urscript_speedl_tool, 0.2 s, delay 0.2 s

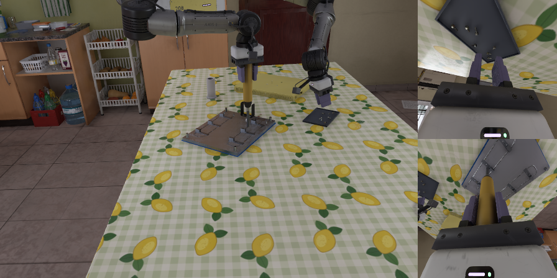R 109 349 1093, 1 100 1, -97 1 -26, 31. L 419 510 1227, 29 96 -2, -13 6 99, 24. Base. Camera 571, -3 47 88, 100 6 0

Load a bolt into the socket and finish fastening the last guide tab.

speedl(in_tool([0.000, 0.002, 0.004, 0.00, 0.00, 0.00]), a=5) # right
rq_move(255) # right
speedl(in_tool([0.003, 0.003, 0.031, 0.00, -0.08, 0.04]), a=5) # left
rq_move(191) # left
set_base([0.000, 0.000, 0.00])
